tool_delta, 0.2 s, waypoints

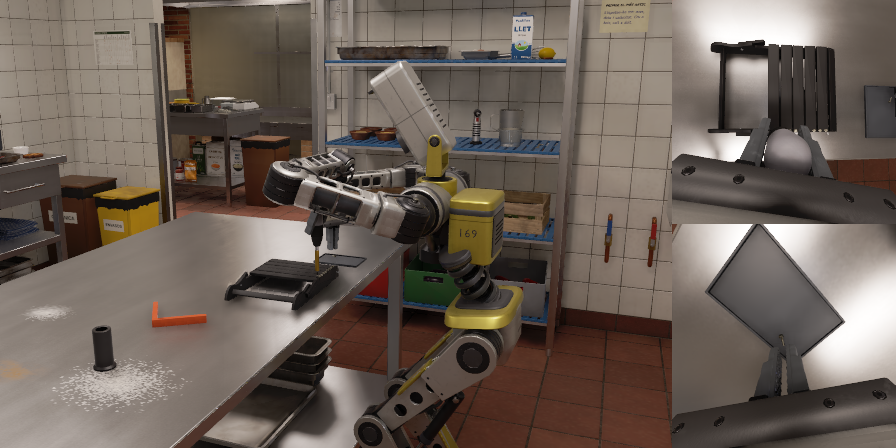R -15 613 2171, -1 100 2, -82 0 -58, 8. L -64 468 1840, -36 90 24, 56 0 83, 34. Base. Camera 653, 0 24 97, 100 1 0

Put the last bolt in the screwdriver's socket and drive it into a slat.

R500500510500500500501 L498500503500500500490 B500500500
